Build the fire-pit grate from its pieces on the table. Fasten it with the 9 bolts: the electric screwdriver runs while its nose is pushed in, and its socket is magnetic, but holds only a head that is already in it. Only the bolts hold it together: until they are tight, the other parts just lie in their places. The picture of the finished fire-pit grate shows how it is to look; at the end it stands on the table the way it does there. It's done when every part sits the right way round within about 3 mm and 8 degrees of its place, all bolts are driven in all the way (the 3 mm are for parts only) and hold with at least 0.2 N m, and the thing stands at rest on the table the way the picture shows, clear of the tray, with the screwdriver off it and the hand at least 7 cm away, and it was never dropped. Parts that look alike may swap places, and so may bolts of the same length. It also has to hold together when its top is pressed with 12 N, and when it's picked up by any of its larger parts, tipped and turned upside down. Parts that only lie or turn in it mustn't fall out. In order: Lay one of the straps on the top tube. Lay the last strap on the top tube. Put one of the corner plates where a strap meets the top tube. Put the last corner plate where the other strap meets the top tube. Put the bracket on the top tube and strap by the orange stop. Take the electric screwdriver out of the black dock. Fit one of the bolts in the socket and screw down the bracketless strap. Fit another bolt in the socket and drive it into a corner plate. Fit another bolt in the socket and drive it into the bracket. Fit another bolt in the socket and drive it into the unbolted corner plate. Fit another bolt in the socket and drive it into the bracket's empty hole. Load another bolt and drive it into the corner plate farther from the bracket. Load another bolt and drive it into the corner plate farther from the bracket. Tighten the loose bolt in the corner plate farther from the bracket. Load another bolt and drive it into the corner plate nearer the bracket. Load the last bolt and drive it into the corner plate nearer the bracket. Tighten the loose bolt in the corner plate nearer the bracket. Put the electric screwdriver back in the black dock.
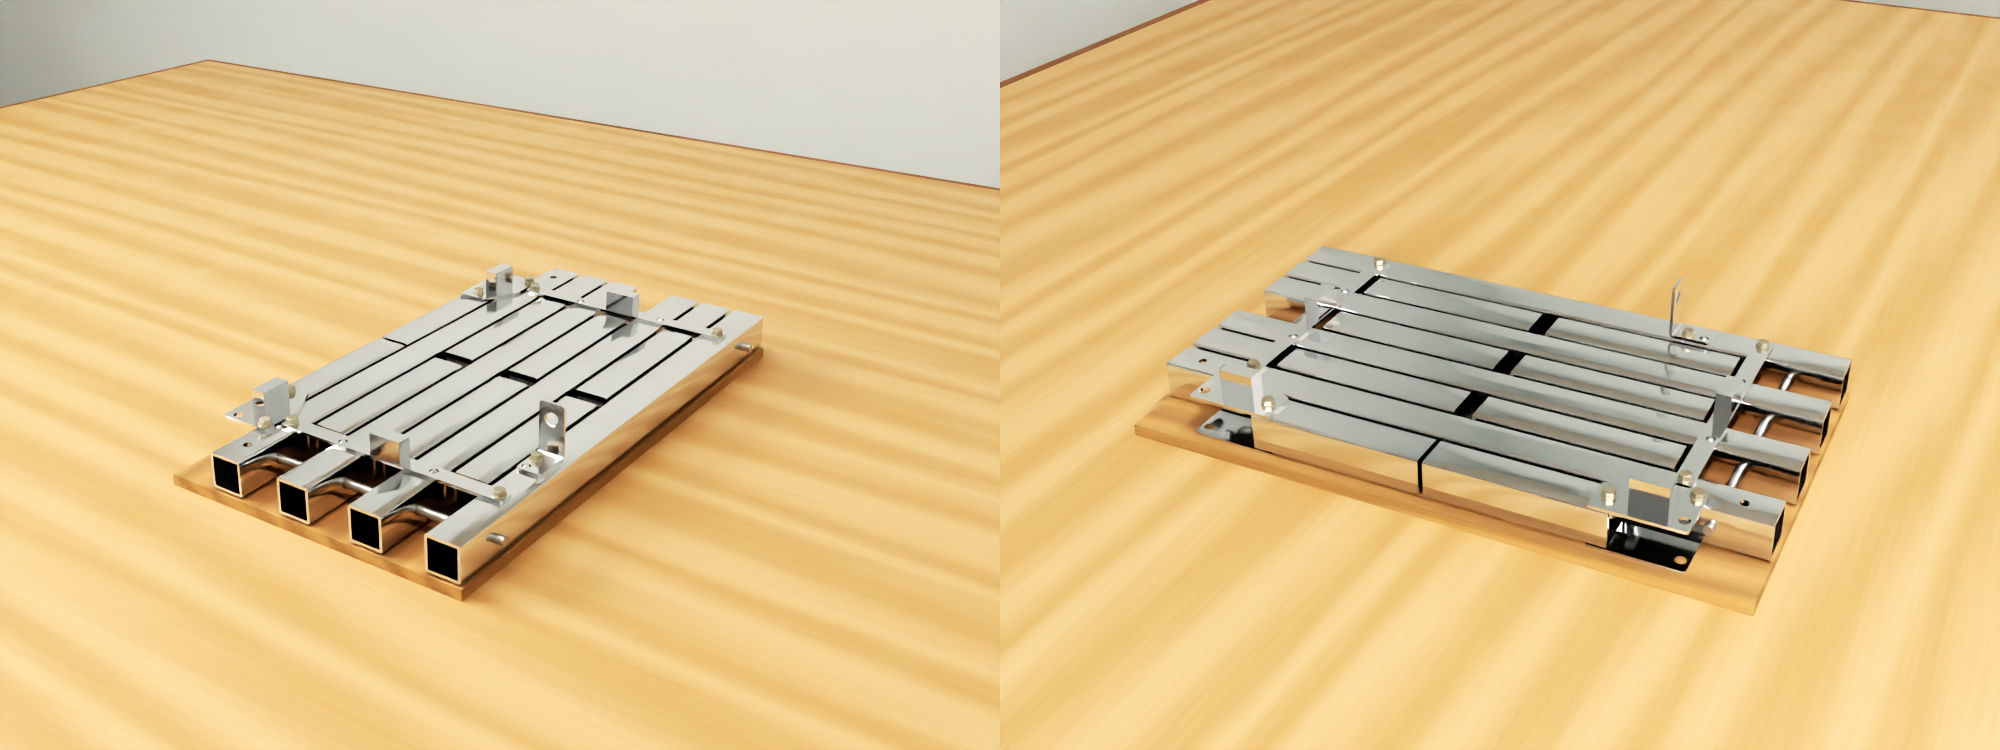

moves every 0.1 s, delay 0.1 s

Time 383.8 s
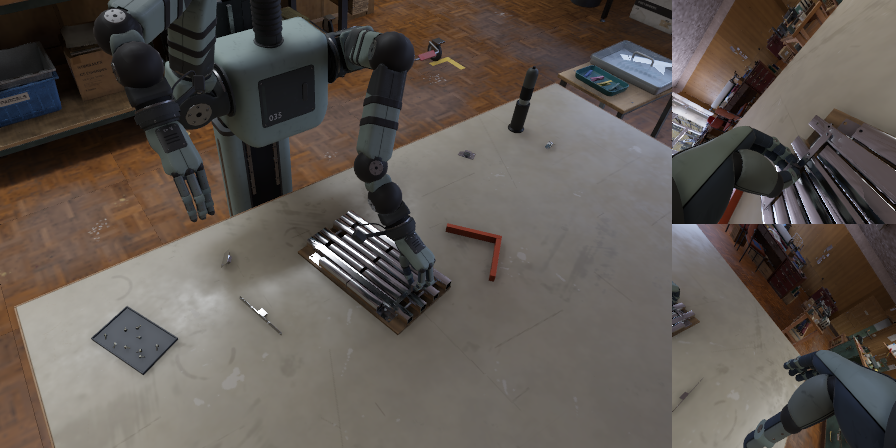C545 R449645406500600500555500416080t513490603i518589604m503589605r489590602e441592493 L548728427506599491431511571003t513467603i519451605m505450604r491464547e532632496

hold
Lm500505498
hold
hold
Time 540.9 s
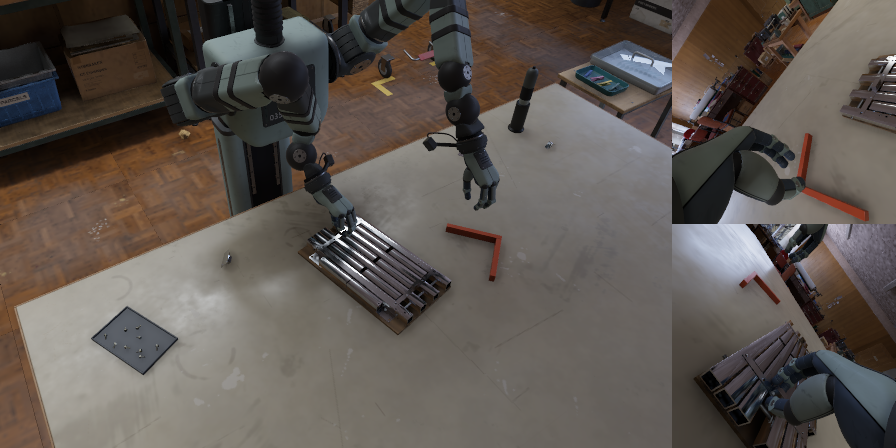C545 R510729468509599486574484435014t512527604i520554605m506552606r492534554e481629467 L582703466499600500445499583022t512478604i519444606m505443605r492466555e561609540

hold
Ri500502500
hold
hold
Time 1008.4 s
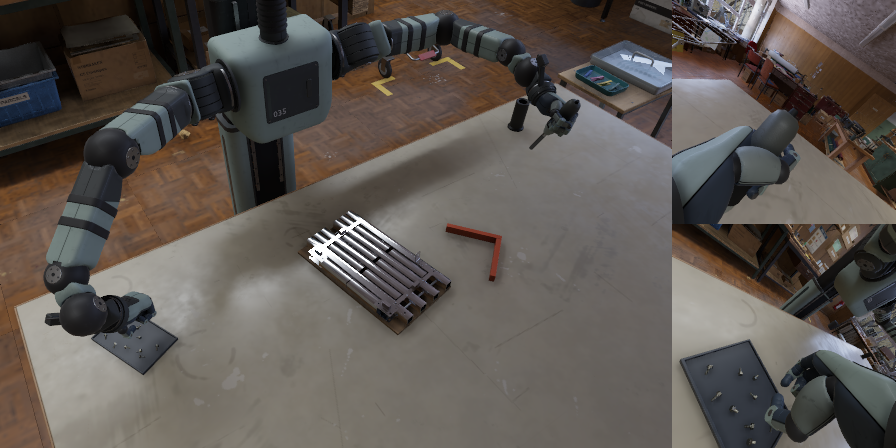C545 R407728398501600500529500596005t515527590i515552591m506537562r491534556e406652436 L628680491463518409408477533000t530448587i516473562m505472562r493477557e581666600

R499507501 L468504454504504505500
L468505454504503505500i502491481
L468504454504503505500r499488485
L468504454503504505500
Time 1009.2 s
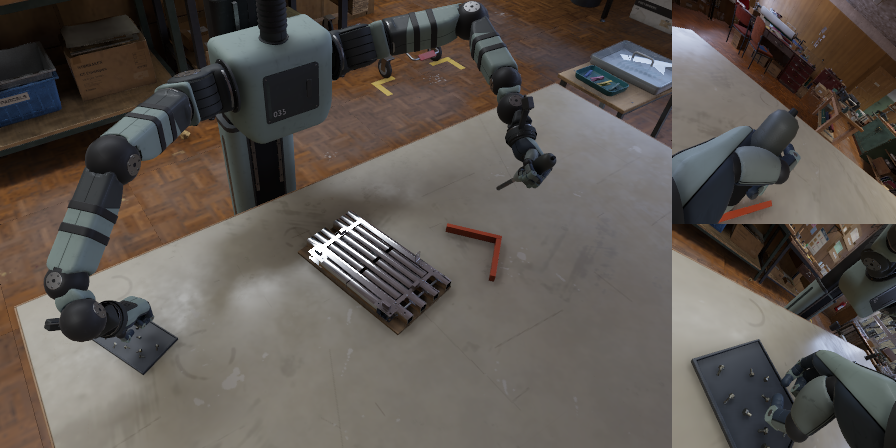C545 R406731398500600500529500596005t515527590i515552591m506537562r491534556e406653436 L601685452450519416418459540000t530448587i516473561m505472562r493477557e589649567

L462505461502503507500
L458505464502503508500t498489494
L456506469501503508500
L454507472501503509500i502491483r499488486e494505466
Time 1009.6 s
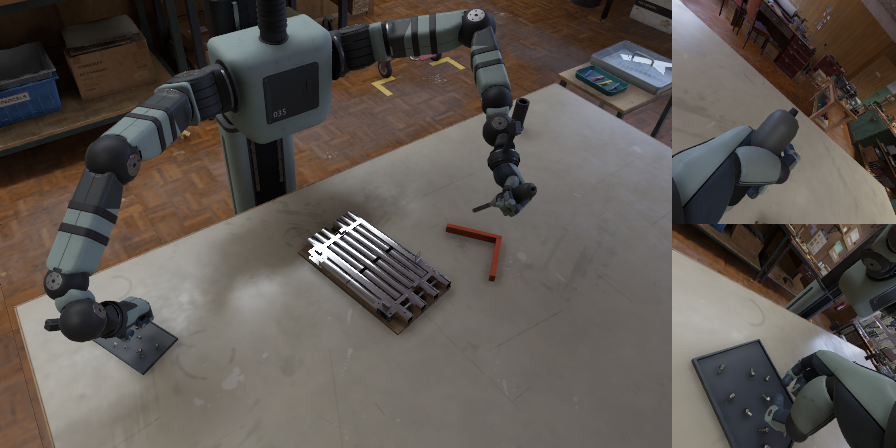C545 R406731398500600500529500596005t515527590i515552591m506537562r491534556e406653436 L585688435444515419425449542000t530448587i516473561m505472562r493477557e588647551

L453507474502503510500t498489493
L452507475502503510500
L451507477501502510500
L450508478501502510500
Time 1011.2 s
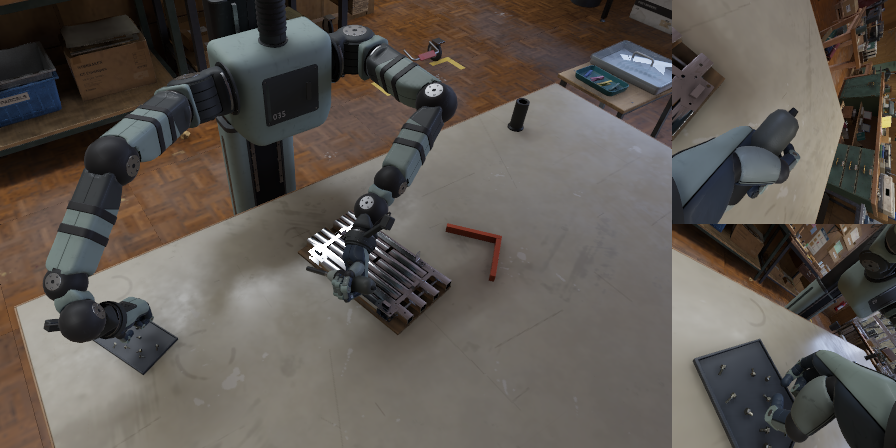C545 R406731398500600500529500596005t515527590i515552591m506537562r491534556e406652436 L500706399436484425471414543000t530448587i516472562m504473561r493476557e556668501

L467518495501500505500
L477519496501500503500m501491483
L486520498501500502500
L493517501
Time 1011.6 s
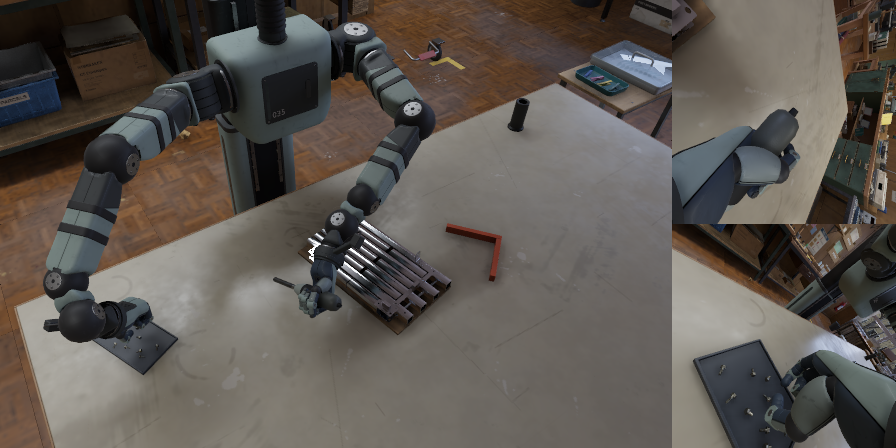C545 R406731398500600500529500596005t515527590i515552591m506537562r491534556e406652436 L487714396437480425477412542000t530448587i516472562m505473561r493476557e547675497

L497509502i501491484
L499502502
Lt499489493
Lm500491483
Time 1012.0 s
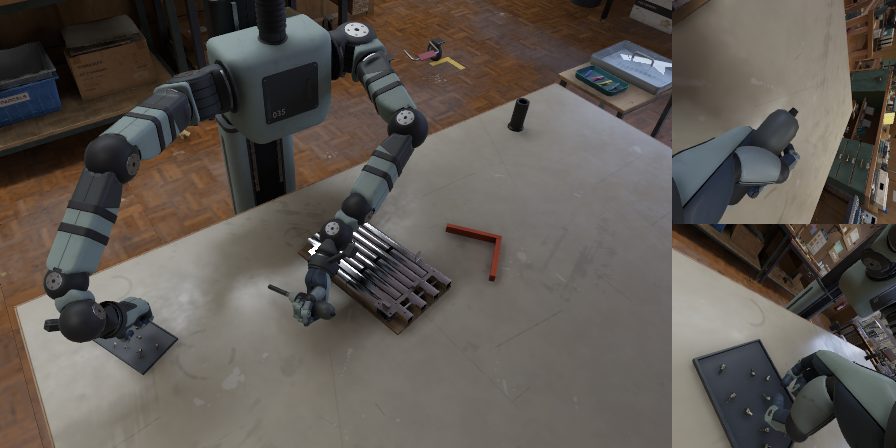C545 R406731398500600500529500596005t515527590i515552591m506537562r491534556e406652436 L486718396437480425478412542000t531448587i516472562m505473561r493476558e546677497

Li502491484m500491484
hold
hold
Lt498489493
hold
hold
hold
hold
hold
hold
hold
hold
Lr499489485
Lt497489493m501491484
hold
hold
hold
hold
hold
Lm500491485
hold
hold
hold
hold
Lt498489492
hold
hold
hold
hold
Lt499490494m500491484r500489485
hold
hold
hold
hold
hold
hold
hold
Lm501491484
Lr499489485
Lt498489493
hold
hold
hold
hold
hold
Lm500491484
hold
hold
hold
Lt497489493
hold
hold
hold
hold
hold
hold
hold
hold
hold
hold
Lt498490493
hold
hold
hold
hold
Lt499490494
Lr499489485
hold
hold
hold
hold
Lm501491483
hold
hold
hold
hold
hold
Lt498489493m500491483
hold
hold
hold
hold
hold
hold
hold
Lt497489493
hold
hold
Li502491484
hold
hold
Lm500491484
hold
hold
hold
Lt498489493
hold
hold
hold
hold
Lm501491484
hold
Lt499490493
hold
hold
hold
hold
hold
Lt498490494
hold
hold
hold
hold
hold
Lm500491484
hold
hold
hold
hold
hold
Lt497489493
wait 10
Lt498490493
hold
hold
hold
hold
hold
hold
hold
hold
Lt499490494
R501502502500502500500
R501507502500505500500
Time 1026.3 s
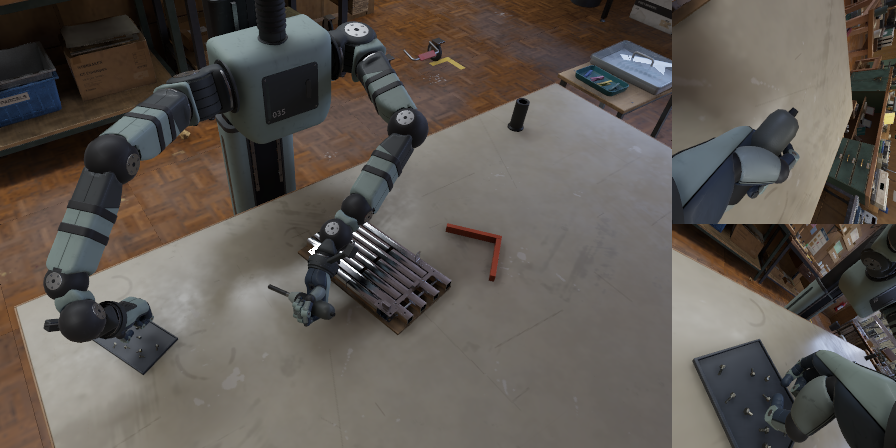C545 R406731398500600500529500596005t515527590i515552591m506537562r491534556e406652436 L486718396437480425478412542000t530447586i516472562m505472561r493476557e546677497

R501511501500506500500
R501513501500506500500
R500512502499505500500
R500510502
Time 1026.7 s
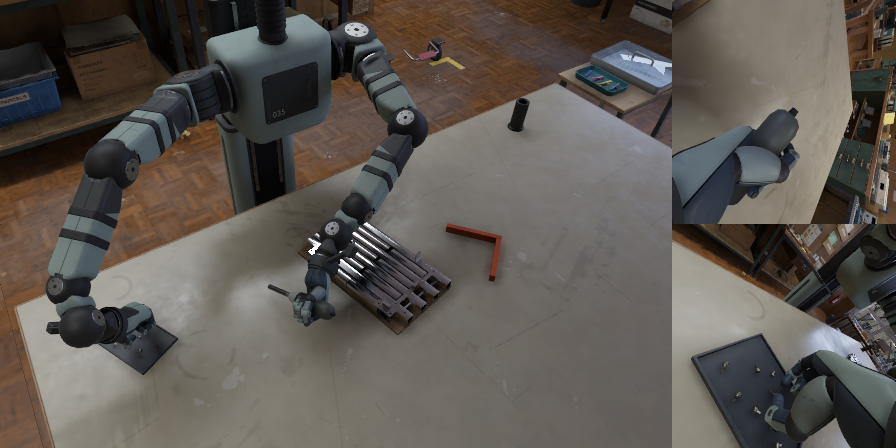C545 R406737398500600500537500593005t515527590i515552591m506537562r491534556e405656436 L486718396437480425478412542000t531447587i516472562m505472561r493476557e546677497

R501506502
R501502503500500500500
Ri500500501
Rt500502500i500499501 Lt498490493
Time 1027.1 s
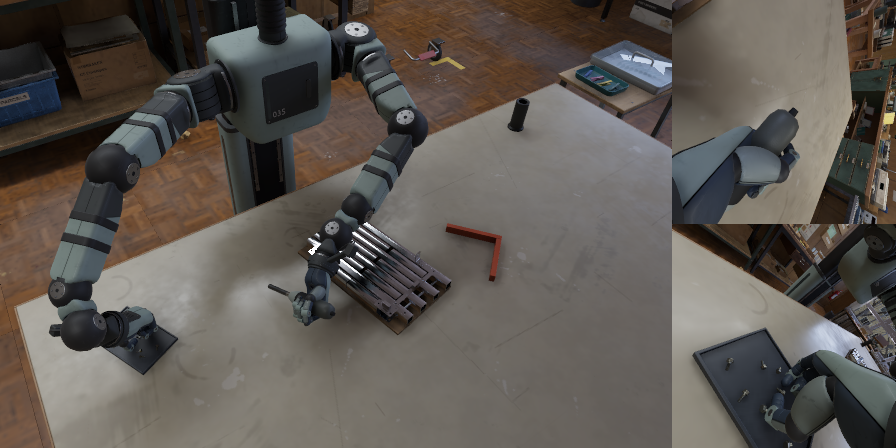C545 R406739398500600500539500592004t515527590i515551591m506537562r491534556e405657436 L486718396437480425478412542000t531447587i516472562m505472561r493476557e546677497

R500500502t500505500i500496501
Lr500489486
Ri500496501
Rt500503501i500496501
Ri500496501 Lt497490494
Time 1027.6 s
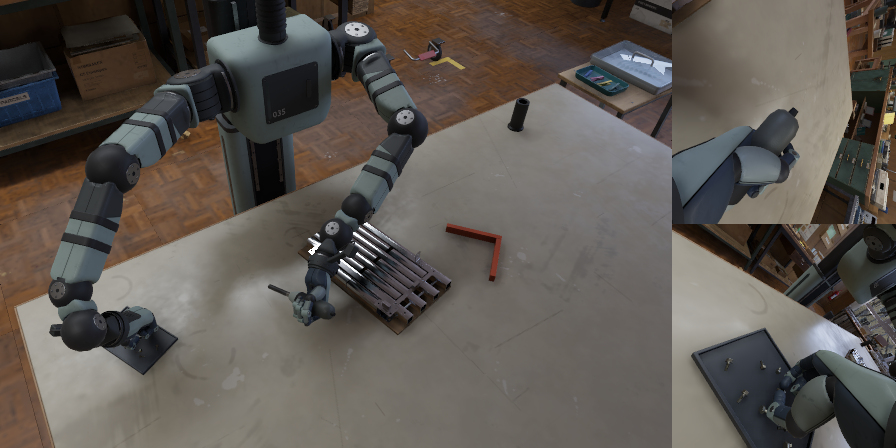C545 R406739398500600500539500592000t515532590i516547591m506537562r491534556e405657436 L486718396437480425478412542000t531447586i516472562m505472561r493476557e546677497

Rt500503500
R500500502t500504500i500497500
R500498502t500500499i500499500
R500496501t500502498i500497498m500500499r500500498
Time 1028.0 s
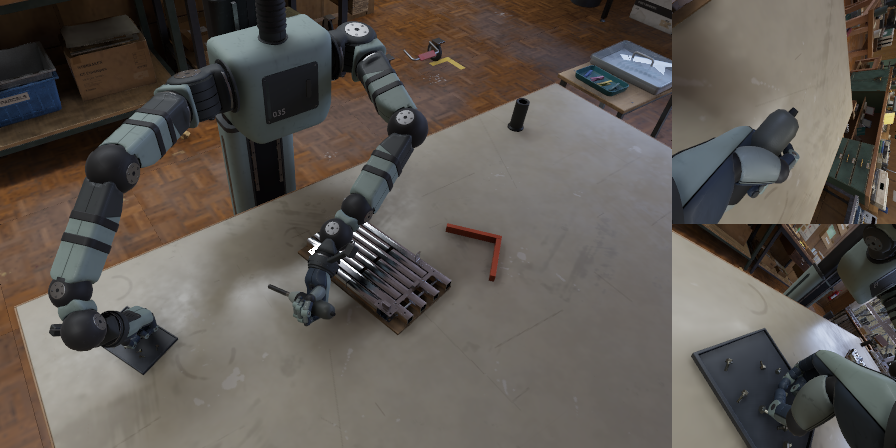C545 R406738398500600500539500592000t515534591i516545592m506537562r491534556e405657436 L486718396437480425478412542000t530447587i516472562m505472562r493476557e546677497

R500494501t501503497i501496497m500500497 Lr499489485
R501491502r500500497
R501490503i501496498m500500497 Lt498490494
Rm500500497r500500498
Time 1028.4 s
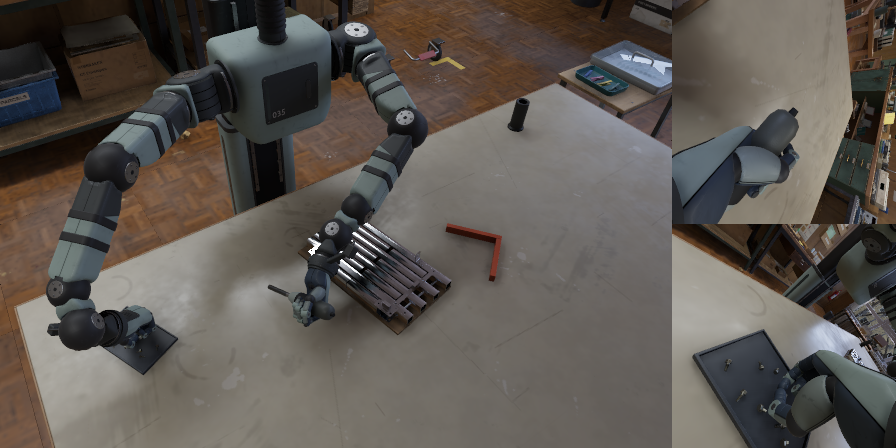C545 R406736398500600500539500592000t515533590i516544591m506537559r491534553e405655436 L486718396437480425478412542000t530447587i516472562m505472561r493476557e546677497

R500497502r500500498
Rm500500497r500500498
Rr500500498
Rm500500498r500500498
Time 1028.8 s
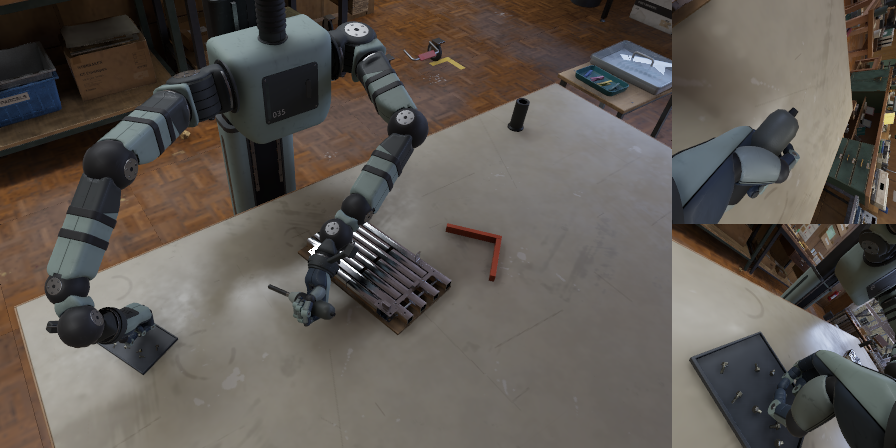C545 R406735398500600500539500592000t515533590i516544591m506537556r491534551e405655436 L486718396437480425478412542000t530447587i516472562m505472561r493476557e546677497

Rm500500498r500501498
Rr500501498 Lm501491484
hold
Rt500504499r500501499
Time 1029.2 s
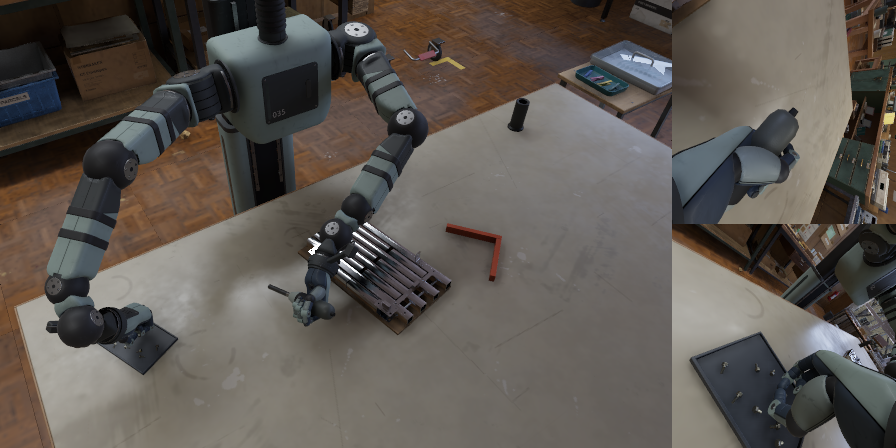C545 R406735398500600500539500592000t515533590i516544591m506537554r491535549e405655436 L486718396437480425478412542000t530447587i516472562m505472562r493476557e546677497

Rr500501499
hold
Lt499490493
hold
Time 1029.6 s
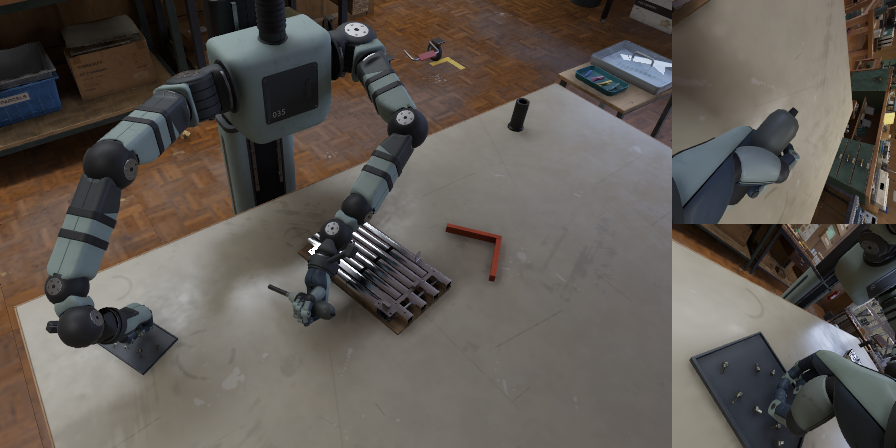C545 R406735398500600500539500592000t515534590i516544592m506537554r491536548e405655436 L486718396437480425478412542000t531447586i516472562m505472561r493476557e546677497

Lm500491484
hold
Lt498490494
Lr499489485
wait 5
R504497505 L500496502
R510493509500501500500 L500492502
R520490516500502499500 L499494504501500501500
R530493523499504499500 L496504507501501501500
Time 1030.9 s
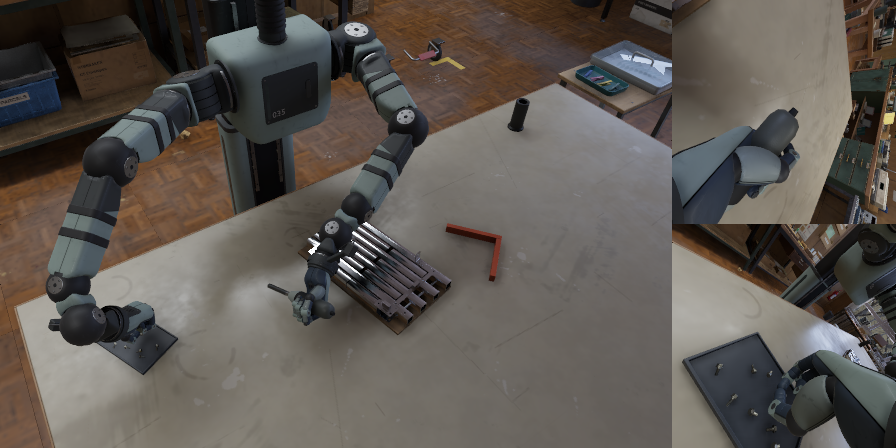C545 R410734400501600500540500592000t515534591i516544592m506537554r491536548e407650437 L486716397437480425478412542000t531447587i516472562m505472561r493476557e546676497

R538497528499506499500 L492511511
R541499532499508499500 L488510512
R542500533499509499500e524473505 L488506512501500500500t497489493
R543499534499509498500 L490503510
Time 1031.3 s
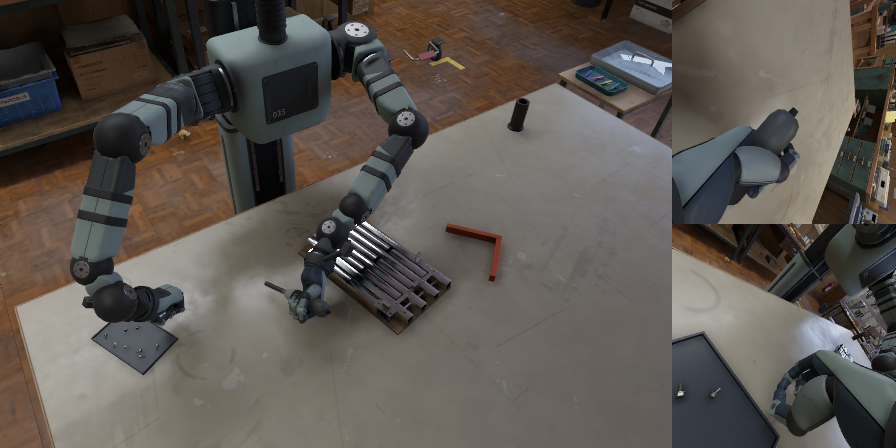C545 R425733411501600498548501588000t515534591i516544592m506537554r491536548e418636438 L482720400437480425479411542000t531447587i516472562m505472561r493476557e546679497

R543499533499509498500 L493501507
R544498532500509498500
R543499531500509498500 L499499502
R540500529499508498500
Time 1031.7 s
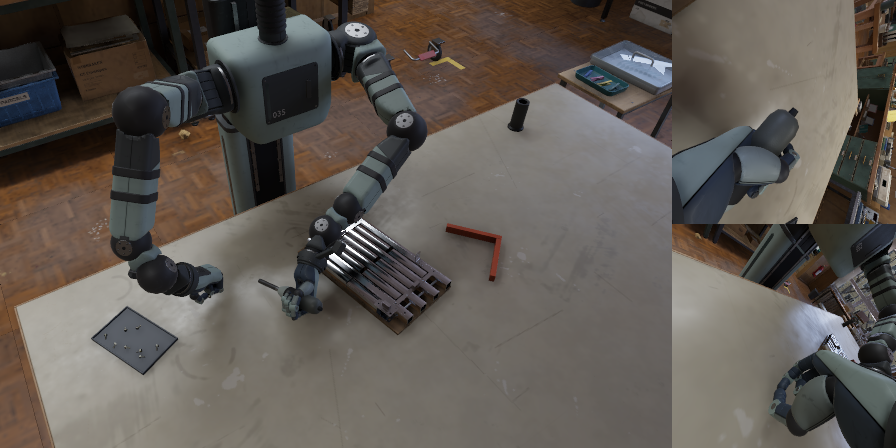C545 R443733424503600497559501581000t515534591i516544592m506537554r491536548e426628442 L480721402437480425479411541000t530447587i516472562m505472561r493476557e545679497

R536501526499506499500
R531501523500504499500i501495497
R524503519500503499500
R518507514500503499500
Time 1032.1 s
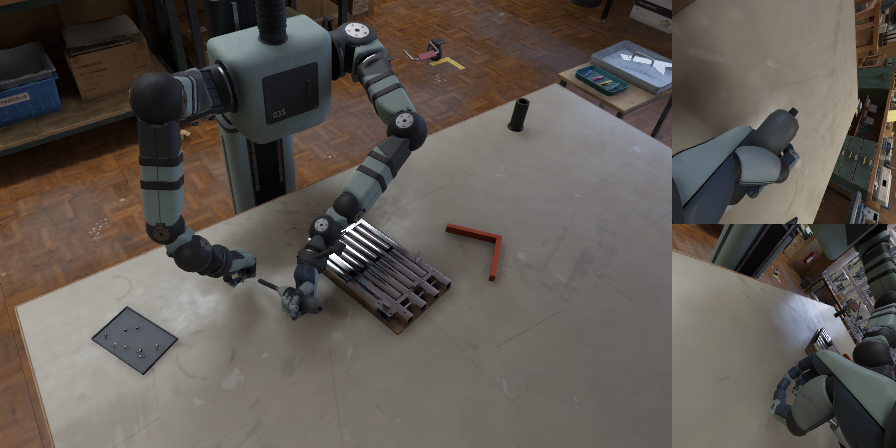C545 R458734435505600495566500575000t515534591i517544591m506537554r491536548e433625443 L480721402437480425479411541000t530447587i516472562m505472561r493476557e545680497

R511510510t501504498
R505510506
R501506503
R500503501499500500500
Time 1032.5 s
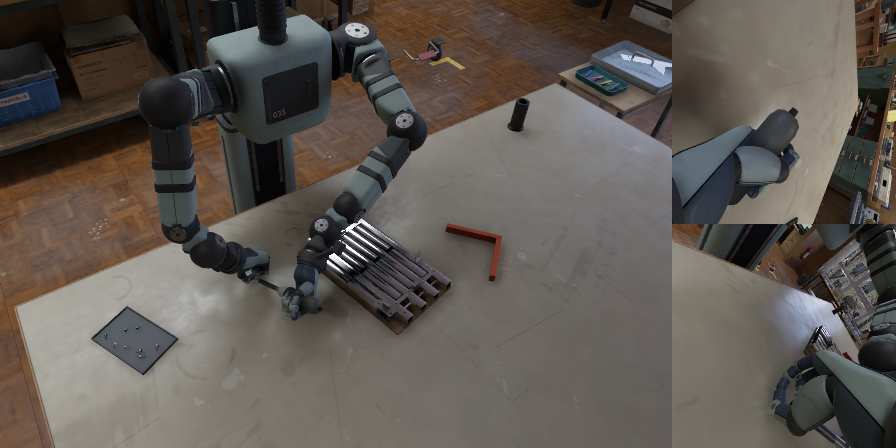C545 R461738437505600496567500574000t515534591i517544591m506537554r491536548e435628442 L480721402437480425479411541000t530447587i516472562m505472561r493476557e545680497

hold
Lt498490493
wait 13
R500500502
hold
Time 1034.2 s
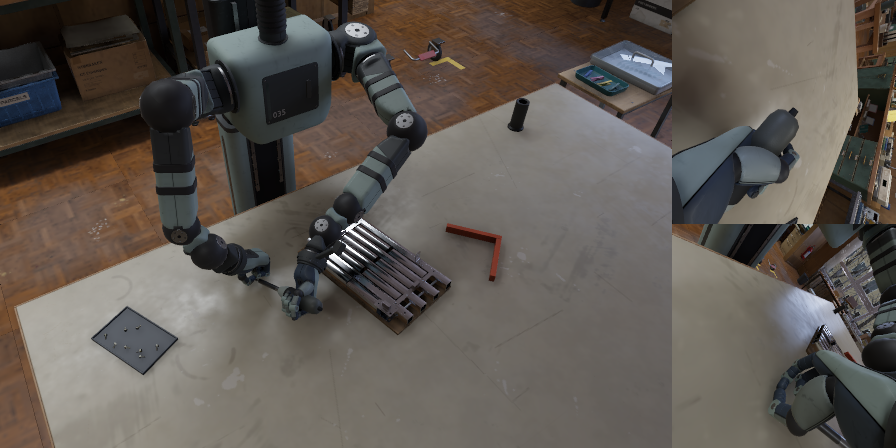C545 R461739437505600495567500574000t515534591i517544591m506537554r491536548e435628442 L480721402437480425479411541000t530447586i516472562m505472561r493476557e545679497

hold
R500500501 Lt499490494
Rt502504498
R500500501
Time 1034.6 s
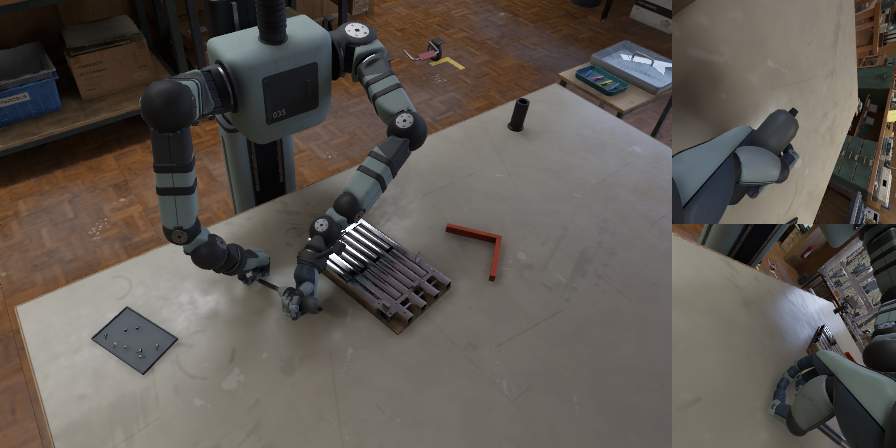C545 R461739437505600495567500574000t515534591i517544591m506537554r491536548e435628442 L480721402437480425479411541000t530447586i516472562m505472561r493476557e545679497

hold
Rt501504498
hold
hold
hold
Lt498490493i501491484
hold
hold
Lt498490494
hold
Li502491484r499489486
Lt498490494
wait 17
Lt497489493
hold
hold
hold
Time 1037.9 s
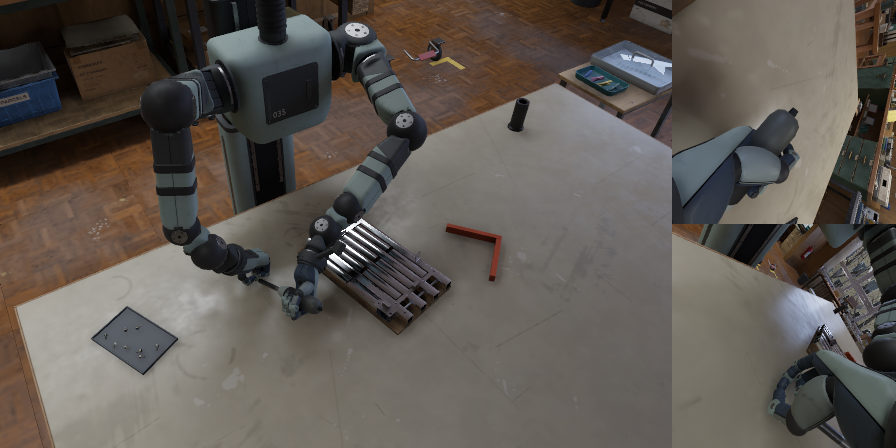C545 R461739437505600495567500574000t516533591i517544591m506537554r491536548e435628442 L480721402437480425479411541000t531447586i517472562m505472561r492476557e545680497

Lr499489485
hold
hold
Lt498489493
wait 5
Lt499490493
Li503491484
hold
Ri500496498
Li502491484
hold
hold
hold
